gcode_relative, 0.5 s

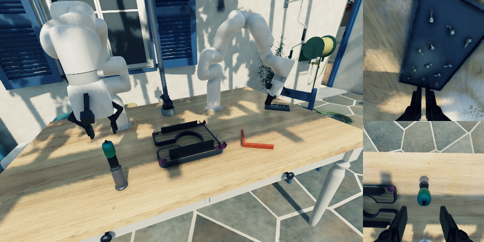R 570 -313 250, 0 1 -100, 2 -100 -1, 60. L 218 670 43, -11 -25 -96, 92 -39 0, 7. Camera 1072 -183 487, -86 22 -46, 29 95 -8

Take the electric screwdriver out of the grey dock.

T1 G91 G1 X1.3 Y-2.2 Z-7.8 A0.1 B0.2 C-0.3 S59.6
T2 G91 G1 X0.0 Y0.0 Z0.0 A0.0 B0.0 C0.0 S8.4
